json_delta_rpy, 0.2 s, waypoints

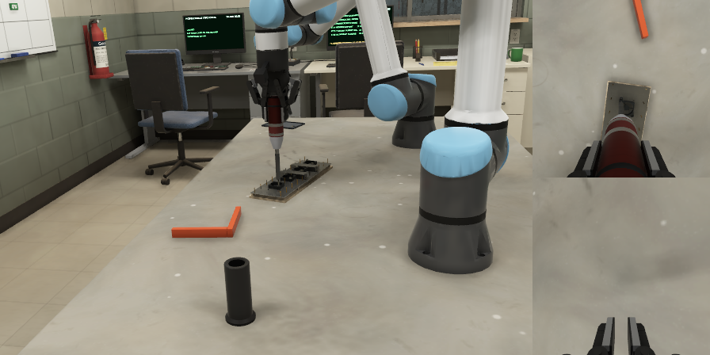R 514 -537 93, -30 28 -91, 92 -17 -36, 12. L 435 116 218, 0 -1 -100, 98 -17 0, 36. Camera 209 1367 463, 19 -93 -31, -98 -18 -5

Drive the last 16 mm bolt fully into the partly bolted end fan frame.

{"right": {"position": {"x": -1.7, "y": -51.5, "z": -12.5}, "rotation": {"roll": -7.4, "pitch": -3.6, "yaw": -5.3}}, "left": {"position": {"x": -0.1, "y": 0.0, "z": 1.2}, "rotation": {"roll": 0.1, "pitch": 0.0, "yaw": 0.0}, "grip": 0.31}}
